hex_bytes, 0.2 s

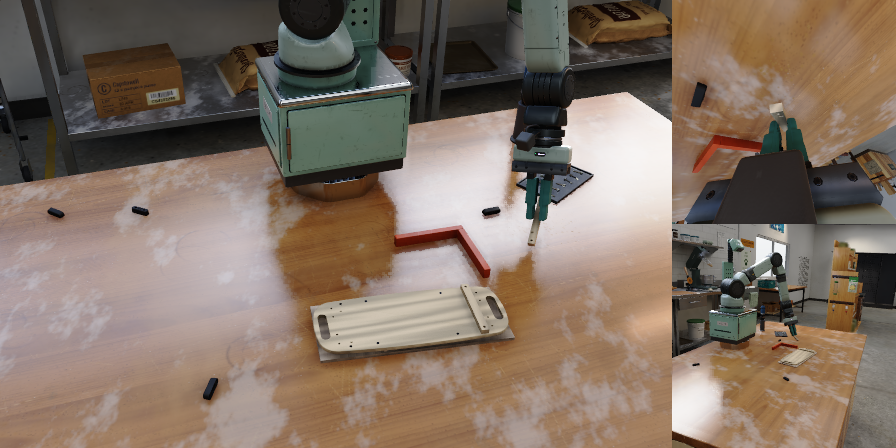R 366 718 1012, -4 90 -44, 90 -16 -41, 11. Camera 1541, 0 59 81, 100 0 0

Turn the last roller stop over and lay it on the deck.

7A380A7EB7A28FF7F9FFF
